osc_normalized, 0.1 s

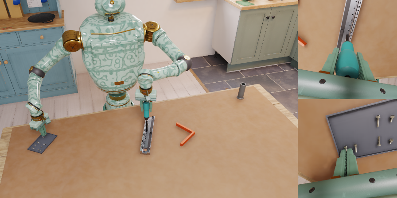R 307 -495 15, 0 0 -100, 82 -57 0, 2. L 460 99 186, 0 0 -100, -35 -94 0, 37. Base. Camera 1577 -175 1108, -78 20 -60, 26 97 -1

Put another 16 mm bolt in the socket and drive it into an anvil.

[0.000, 0.000, 0.000, 0.000, 0.000, 0.000, 0.95, 0.000, 0.000, 0.000, 0.000, 0.000, 0.000, 0.51, 0.000, 0.000, 0.000]
